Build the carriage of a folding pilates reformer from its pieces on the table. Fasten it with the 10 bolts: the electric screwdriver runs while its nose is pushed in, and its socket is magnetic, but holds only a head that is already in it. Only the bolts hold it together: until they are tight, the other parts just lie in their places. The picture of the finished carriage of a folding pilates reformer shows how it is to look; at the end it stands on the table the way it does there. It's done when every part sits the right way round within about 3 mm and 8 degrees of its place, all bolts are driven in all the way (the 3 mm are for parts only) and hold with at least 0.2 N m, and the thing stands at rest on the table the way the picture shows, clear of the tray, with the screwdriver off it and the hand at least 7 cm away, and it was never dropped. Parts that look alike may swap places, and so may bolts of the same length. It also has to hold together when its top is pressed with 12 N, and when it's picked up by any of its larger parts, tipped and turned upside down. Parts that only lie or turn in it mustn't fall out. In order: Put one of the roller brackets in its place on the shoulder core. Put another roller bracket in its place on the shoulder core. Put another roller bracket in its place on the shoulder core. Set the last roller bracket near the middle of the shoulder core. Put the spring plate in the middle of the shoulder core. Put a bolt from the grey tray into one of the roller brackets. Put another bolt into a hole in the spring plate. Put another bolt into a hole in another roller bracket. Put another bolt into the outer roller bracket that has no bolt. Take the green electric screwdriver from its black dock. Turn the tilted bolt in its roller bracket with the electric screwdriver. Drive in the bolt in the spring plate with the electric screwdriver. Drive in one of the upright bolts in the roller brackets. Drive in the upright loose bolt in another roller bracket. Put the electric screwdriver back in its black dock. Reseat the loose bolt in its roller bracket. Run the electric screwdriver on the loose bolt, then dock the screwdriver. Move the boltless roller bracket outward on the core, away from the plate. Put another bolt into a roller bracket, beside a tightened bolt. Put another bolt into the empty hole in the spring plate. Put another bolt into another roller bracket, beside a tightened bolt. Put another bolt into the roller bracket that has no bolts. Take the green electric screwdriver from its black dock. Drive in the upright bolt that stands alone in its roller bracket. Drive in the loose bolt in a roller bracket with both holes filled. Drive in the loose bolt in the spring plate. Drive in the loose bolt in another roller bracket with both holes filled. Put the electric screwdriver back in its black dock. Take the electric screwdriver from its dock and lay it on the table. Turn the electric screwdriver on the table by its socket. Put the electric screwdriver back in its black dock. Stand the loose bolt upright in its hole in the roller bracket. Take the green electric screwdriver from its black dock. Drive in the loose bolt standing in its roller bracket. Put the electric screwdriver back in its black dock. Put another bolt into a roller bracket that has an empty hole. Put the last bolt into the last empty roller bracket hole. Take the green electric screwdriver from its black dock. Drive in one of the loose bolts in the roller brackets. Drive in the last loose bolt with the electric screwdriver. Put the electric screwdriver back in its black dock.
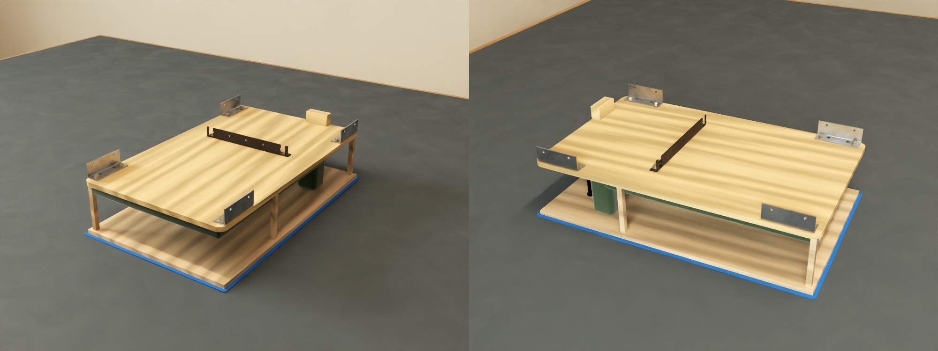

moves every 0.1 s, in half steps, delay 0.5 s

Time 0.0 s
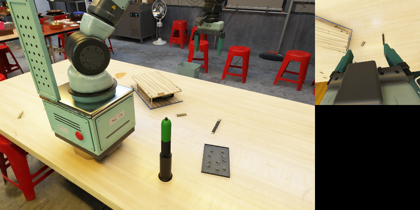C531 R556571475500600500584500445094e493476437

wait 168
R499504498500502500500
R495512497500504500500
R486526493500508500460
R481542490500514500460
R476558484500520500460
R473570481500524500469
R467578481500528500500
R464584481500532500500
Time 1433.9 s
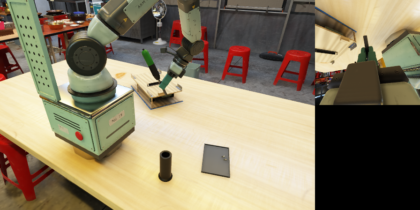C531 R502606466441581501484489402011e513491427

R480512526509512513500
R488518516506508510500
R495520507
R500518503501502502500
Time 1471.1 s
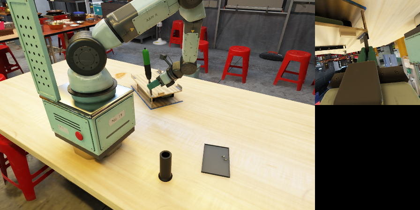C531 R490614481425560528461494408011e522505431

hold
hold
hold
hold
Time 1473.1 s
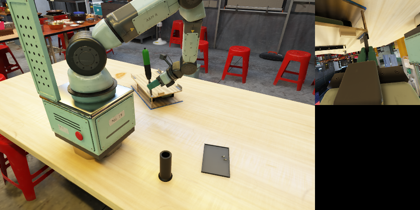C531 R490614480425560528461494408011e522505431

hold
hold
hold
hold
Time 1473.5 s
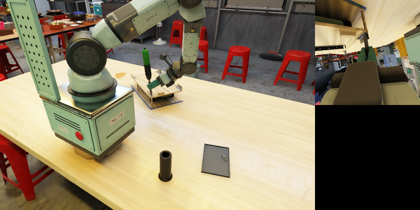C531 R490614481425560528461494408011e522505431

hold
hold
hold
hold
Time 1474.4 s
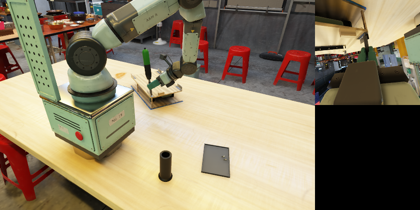C531 R490614481425560528461494408011e522505431

hold
hold
hold
hold
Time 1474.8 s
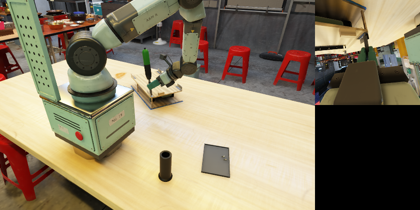C531 R490614480425560528461494408011e522505431

hold
hold
hold
hold
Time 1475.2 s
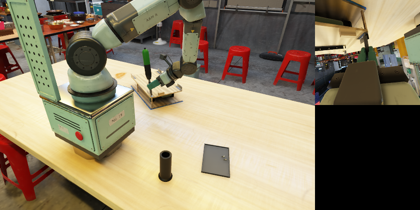C531 R490614481425560528461494408011e522505431

hold
hold
hold
hold
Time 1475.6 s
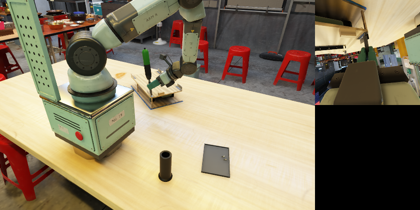C531 R490614480425560528461494408011e522505431

hold
hold
hold
hold
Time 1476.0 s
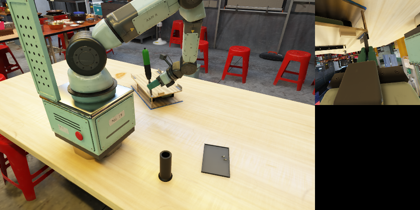C531 R490614480425560528461494408011e522505431

hold
hold
hold
hold
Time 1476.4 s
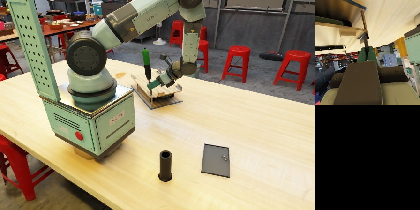C531 R490614481425560528461494408011e522505431

hold
hold
hold
hold
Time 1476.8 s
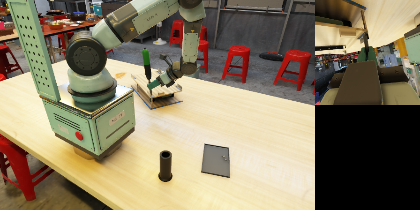C531 R490614480425560528461494408011e522505431

hold
hold
hold
hold
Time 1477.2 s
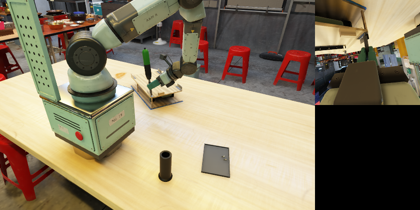C531 R490614480425560528461494408011e522505431

hold
hold
hold
hold
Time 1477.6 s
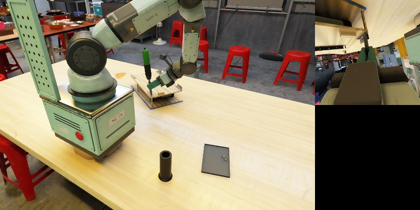C531 R490614480425560528461494408011e522505431

hold
hold
hold
hold
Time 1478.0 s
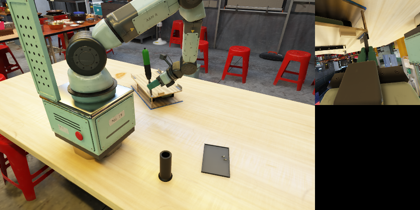C531 R490614481425560528461494408011e522505431

hold
hold
hold
hold
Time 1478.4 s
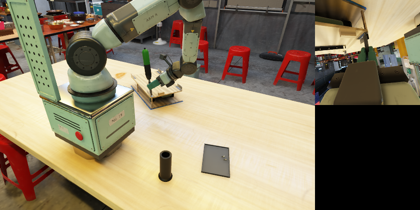C531 R490614480425560528461494408011e522505431

R500500500
hold
R500502500498494501500
R500502500498490501500
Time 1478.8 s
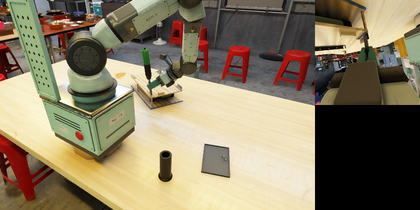C531 R490614481425560527461494408011e522505431

R500502500498488501500
R500500500498488501500
R500500500500488500500
R499500498500488500500
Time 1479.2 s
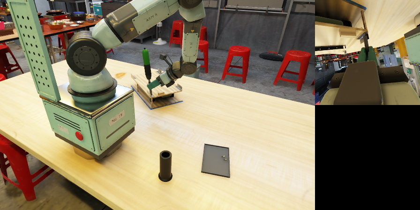C531 R490614481425560527462494408011e522506432

R500500500500488503500
R500502500500488503500
R500502500498488501500
R500502500500488500500
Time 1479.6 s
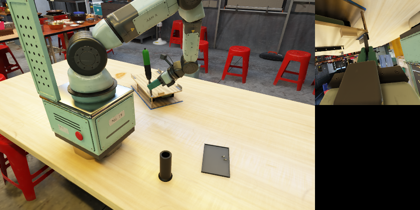C531 R490615480422560519471492405011e522506435

R500502500500490500500
R500500500498488501500
R500502500498488501500
R500502500498488501500
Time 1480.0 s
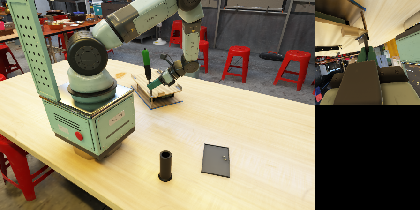C531 R490615480420559512479491403011e521508439

R500502497503488500500
R502500499498488501500
R502500499501488502500
R500502500498488501500
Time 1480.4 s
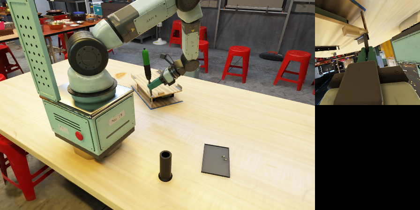C531 R489615480419558504487489401010e520509442

R500502500498488501500
R500502500498488501500
R502500499501488502500
R500500500497488500500
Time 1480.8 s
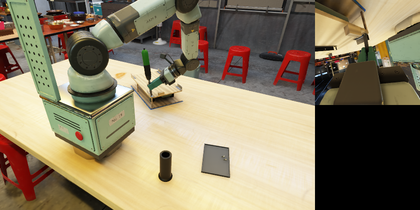C531 R490615480418558498496490401009e520510444

R500502500500488500500
R500502500498490501500
R500500500498488501500
R500500500500490500500
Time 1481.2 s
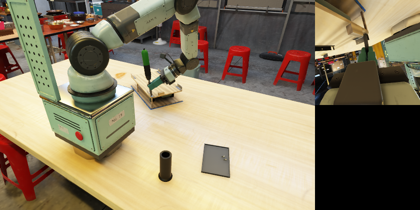C531 R490615480418557490505489401010e519512447

hold
R500502500
hold
hold
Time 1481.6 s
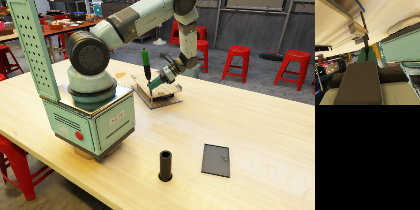C531 R490615480419556482513488402011e518513450

hold
hold
R500500500
hold
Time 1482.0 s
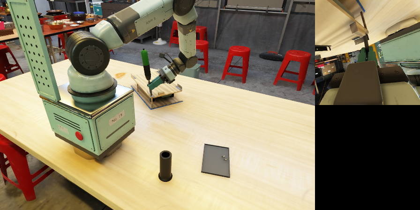C531 R489615480420556481515488402011e518513451

hold
hold
hold
hold
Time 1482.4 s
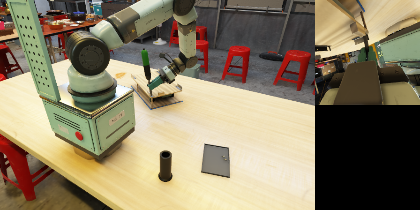C531 R490615480419556481515488402011e518513451

Re461488550
hold
hold
hold
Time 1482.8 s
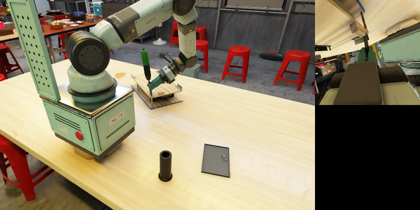C531 R489615480420556481515488402011e518513451

hold
hold
hold
hold
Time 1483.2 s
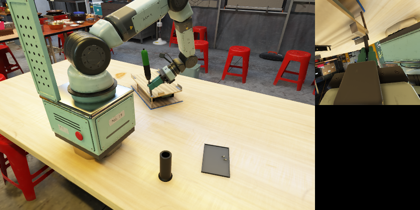C531 R490615480419556481515488402011e513512457

hold
hold
hold
hold
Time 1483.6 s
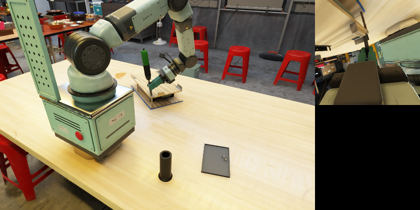C531 R490615480420556481515488402011e513512457

hold
hold
hold
hold
hold
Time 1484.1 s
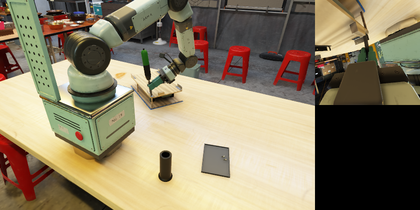C531 R489615480420556481515488402011e513512457

hold
hold
hold
hold
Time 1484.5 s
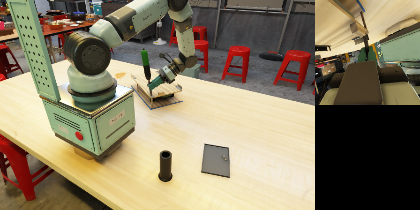C531 R489615480420557481515488402011e513511457

hold
hold
hold
hold
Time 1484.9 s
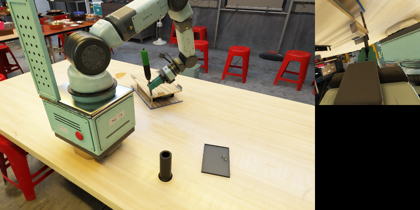C531 R489615480420556481515488402011e513512457

hold
hold
hold
hold
hold
